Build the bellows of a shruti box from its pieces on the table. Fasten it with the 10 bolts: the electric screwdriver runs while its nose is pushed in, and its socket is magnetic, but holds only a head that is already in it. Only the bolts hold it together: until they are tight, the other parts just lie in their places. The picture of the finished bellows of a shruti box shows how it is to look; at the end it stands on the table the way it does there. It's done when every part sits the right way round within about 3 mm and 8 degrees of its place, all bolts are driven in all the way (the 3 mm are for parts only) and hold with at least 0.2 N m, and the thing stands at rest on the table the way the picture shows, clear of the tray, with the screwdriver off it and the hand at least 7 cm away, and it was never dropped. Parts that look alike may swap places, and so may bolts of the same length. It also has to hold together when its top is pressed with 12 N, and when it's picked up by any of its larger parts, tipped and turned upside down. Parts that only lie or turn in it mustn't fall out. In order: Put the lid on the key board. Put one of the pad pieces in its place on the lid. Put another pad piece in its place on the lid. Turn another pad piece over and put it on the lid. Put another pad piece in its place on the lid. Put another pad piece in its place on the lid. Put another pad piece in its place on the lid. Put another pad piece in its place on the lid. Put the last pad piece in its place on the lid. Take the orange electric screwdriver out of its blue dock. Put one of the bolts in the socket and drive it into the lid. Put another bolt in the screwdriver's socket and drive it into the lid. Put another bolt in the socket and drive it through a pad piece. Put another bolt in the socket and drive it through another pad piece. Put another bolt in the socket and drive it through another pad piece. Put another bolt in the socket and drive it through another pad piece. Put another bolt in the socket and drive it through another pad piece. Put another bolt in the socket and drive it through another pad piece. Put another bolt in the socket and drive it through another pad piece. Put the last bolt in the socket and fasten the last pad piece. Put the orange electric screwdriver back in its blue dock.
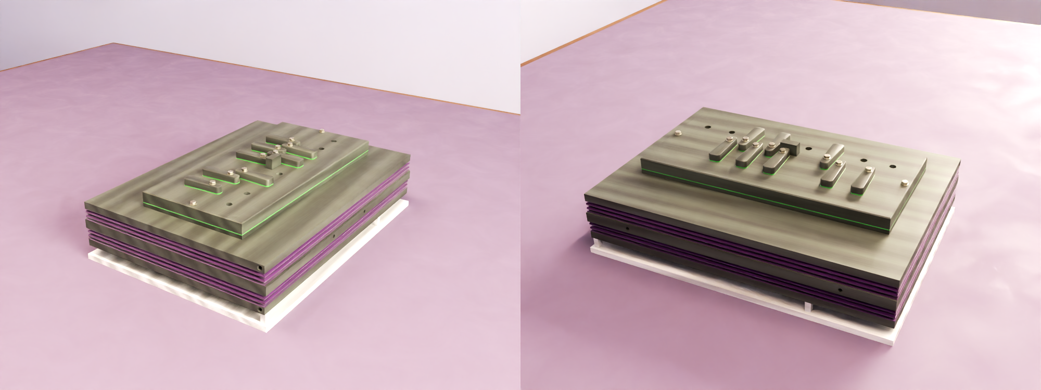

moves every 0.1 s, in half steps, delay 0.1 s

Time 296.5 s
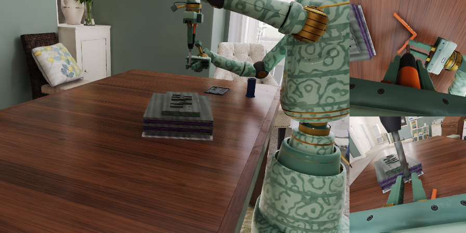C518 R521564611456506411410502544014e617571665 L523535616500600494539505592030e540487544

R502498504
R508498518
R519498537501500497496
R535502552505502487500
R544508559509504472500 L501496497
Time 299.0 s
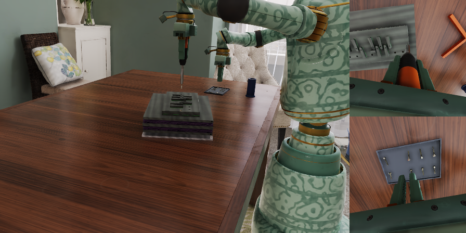C518 R565587653494600497538505592009e619534704 L513545561501600494539505592030e544497495

R506500504505506498500
R503500503 L503496501
hold
hold
hold
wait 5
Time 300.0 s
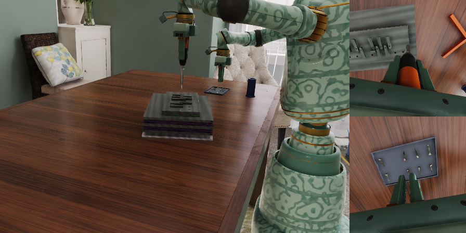C518 R565588654496600500541502591009e619533704 L513545561500600494539505592030e544498495

hold
hold
hold
hold
hold
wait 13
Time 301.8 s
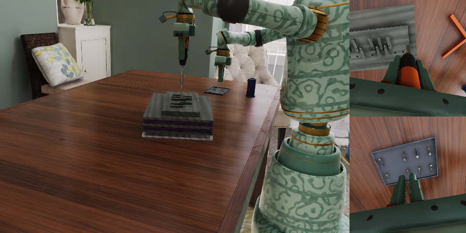C518 R565588654496600500541502591009e619533704 L513545561500600494539505592030e544498495

hold
hold
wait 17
R505508498 L504500498
R511524495 L505506498
R515538495 L505508498
